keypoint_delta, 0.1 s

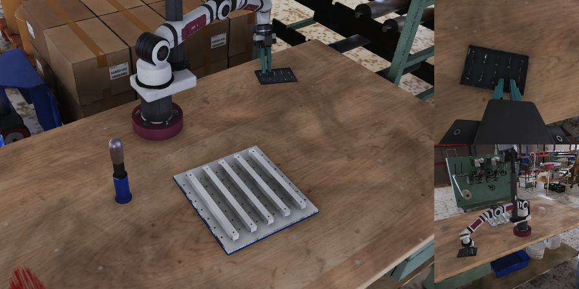R 223 951 1564, 12 91 -39, -96 0 -29, 12. Camera 968, 2 65 76, 100 -3 0

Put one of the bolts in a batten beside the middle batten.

R501501500488500496511500503
